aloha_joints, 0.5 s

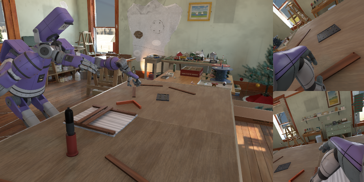R joints 89 53 -29 111 -114 59 -112, 609 -156 1046, 26 74 -62, 97 -19 17, 96, tips 15 -12 123, 21 106 124, 4 106 125, -13 107 122. L joints 87 56 -47 85 43 -72 46, 631 394 806, 0 0 -100, -91 -41 0, 22, tips 16 -21 106, 17 -73 107, 6 -43 74, -10 -40 66. Torso joints 306. Base. Camera 1259 -990 1237, -38 88 -29, 91 41 2
[1.512, 0.972, -0.817, 1.490, 0.744, -1.261, 0.811, 0.23, 0.016, -0.021, 0.106, 0.017, -0.073, 0.107, 0.006, -0.043, 0.074, -0.010, -0.040, 0.066, 1.548, 0.923, -0.512, 1.936, -1.991, 1.037, -1.953, 1.00, 0.015, -0.012, 0.123, 0.021, 0.106, 0.124, 0.004, 0.106, 0.125, -0.013, 0.107, 0.122, 0.306, 0.000, 0.000, 0.000]

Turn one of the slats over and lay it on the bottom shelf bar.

[1.495, 0.969, -0.819, 1.484, 0.735, -1.241, 0.816, 0.23, 0.016, -0.021, 0.106, 0.016, -0.073, 0.107, 0.006, -0.043, 0.074, -0.010, -0.040, 0.066, 1.536, 0.915, -0.508, 1.930, -2.002, 1.016, -1.943, 1.00, 0.015, -0.012, 0.123, 0.021, 0.106, 0.124, 0.004, 0.106, 0.125, -0.013, 0.107, 0.122, 0.306, 0.000, 0.000, 0.000]
